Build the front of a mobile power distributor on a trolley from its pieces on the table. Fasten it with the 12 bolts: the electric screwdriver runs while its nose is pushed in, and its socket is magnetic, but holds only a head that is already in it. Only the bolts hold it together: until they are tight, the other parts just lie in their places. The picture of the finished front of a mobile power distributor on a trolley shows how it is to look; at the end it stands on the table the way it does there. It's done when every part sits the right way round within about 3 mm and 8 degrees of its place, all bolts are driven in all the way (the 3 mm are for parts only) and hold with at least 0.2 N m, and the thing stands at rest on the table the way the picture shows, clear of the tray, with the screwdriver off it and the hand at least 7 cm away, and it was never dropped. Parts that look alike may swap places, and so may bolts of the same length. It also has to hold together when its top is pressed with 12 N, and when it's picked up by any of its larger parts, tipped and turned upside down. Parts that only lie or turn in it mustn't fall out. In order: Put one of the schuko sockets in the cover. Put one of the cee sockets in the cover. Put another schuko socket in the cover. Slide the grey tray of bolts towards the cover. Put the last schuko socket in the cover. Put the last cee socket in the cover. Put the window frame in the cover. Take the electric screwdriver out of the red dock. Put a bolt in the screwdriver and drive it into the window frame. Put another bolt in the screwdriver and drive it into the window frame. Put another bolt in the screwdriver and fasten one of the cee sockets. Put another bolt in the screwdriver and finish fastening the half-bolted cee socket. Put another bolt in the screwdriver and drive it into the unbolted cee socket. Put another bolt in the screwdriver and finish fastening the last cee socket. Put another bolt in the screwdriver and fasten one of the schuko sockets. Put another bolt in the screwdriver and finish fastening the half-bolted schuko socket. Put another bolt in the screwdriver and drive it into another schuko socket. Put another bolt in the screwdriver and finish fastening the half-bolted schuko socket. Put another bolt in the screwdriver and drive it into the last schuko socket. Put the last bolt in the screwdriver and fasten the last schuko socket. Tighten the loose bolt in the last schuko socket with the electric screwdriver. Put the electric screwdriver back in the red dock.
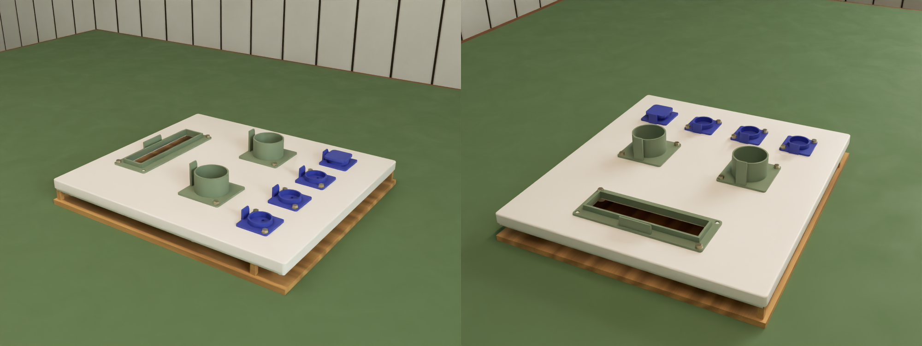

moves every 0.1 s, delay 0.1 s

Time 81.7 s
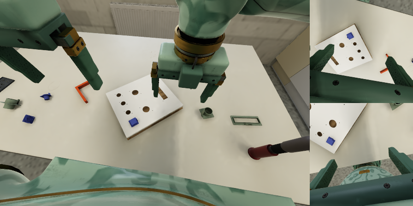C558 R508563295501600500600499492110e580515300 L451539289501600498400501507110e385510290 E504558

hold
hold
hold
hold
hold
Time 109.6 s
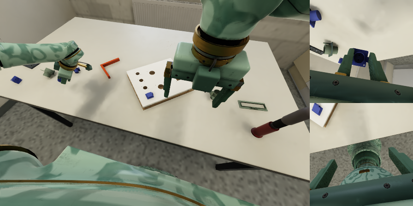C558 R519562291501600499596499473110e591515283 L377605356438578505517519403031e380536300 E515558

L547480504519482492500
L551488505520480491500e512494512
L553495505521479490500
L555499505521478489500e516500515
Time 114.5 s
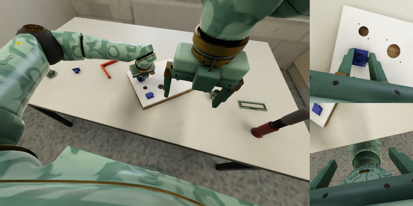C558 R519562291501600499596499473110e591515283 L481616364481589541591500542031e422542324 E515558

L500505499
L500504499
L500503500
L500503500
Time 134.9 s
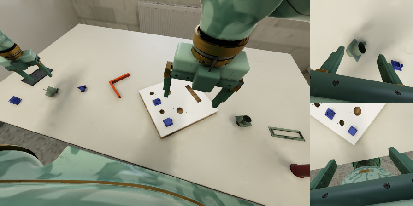C558 R519562291501600499596499474110e591515283 L359603350499600502591500542070e368536283 E515558

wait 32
L501500500498504501484
L502500499494512501500
L503500499490521502500
L504501499487529502500
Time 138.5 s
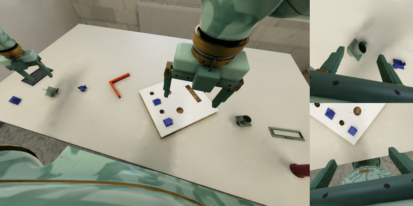C558 R519562291501600499596499473110e591515283 L359603350498600496595504530070e371536287 E515558

L505501499484533501500
L505503499482533500500
L504506500484530499500
L503509500487523498500
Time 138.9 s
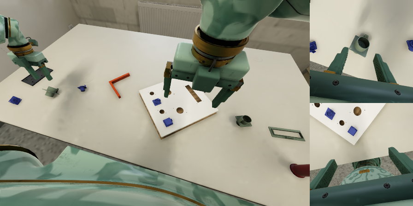C558 R519562291501600499596499473110e591515283 L359603349490596475598506482054e379537299 E515558

L501511499491515499500
L501513499496508500500
L500511499499503500500
L500505499
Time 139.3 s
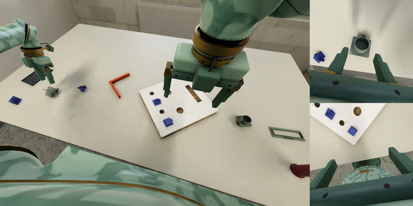C558 R519562291501600499596499474110e591515283 L359608349486593467593501462054e384540304 E515558

hold
hold
hold
hold
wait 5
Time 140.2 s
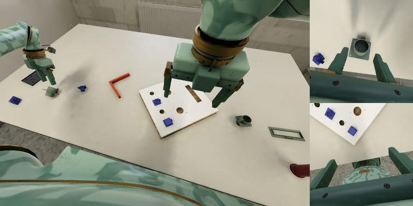C558 R519562291501600499596499474110e591515283 L359608349486593467593501463054e384540304 E515558

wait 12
L499502499
L499507497
L498512495
L497515493
L497515493
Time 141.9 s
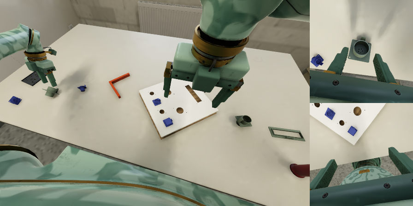C558 R519562291501600499596499474110e591515283 L358612347486593467593501463054e384543303 E515558

L498513494
L498510496
L499507497
L500504498
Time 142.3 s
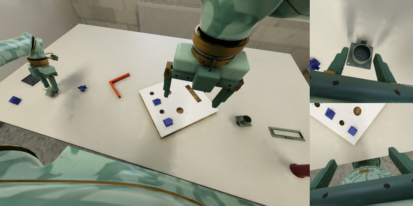C558 R519562291501600499596499474110e591515283 L357618345486593467593501463054e383545302 E515558

L500501499
hold
L500500500500500500480
hold
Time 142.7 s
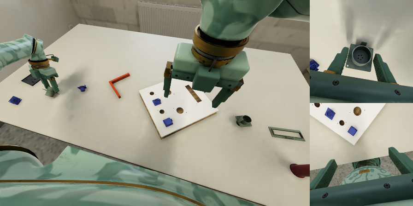C558 R519562291501600499596499473110e591515283 L357619345486593467593501463049e383545302 E515558

hold
L500499499
hold
hold
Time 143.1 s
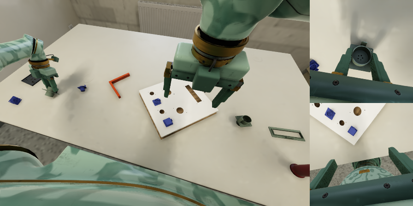C558 R519562291501600499596499474110e591515283 L357619345486593467593501463037e383545302 E515558

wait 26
L501497500500500499500
L503490499
L507482499501501498500
L515476499502502497500
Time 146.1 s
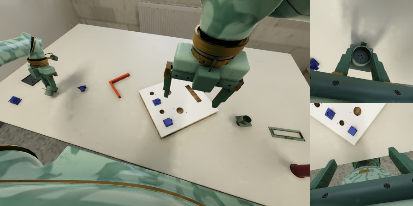C558 R519562291501600499596499473110e591515283 L359615345487594468592500462037e381542300 E515558

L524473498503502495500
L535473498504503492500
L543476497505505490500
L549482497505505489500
